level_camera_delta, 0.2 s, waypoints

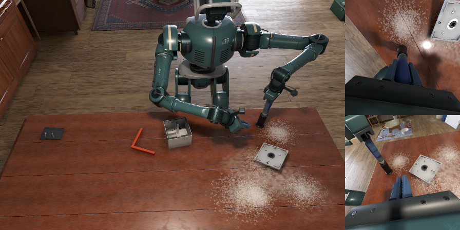R 348 945 726, 80 57 18, 22 0 -98, 4. L 489 957 862, 0 100 0, -68 0 -73, 29. Base. Camera 1121, -1 77 64, 100 1 0

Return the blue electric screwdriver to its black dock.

R500500500500500500503 L500504500500500500471 B500500500
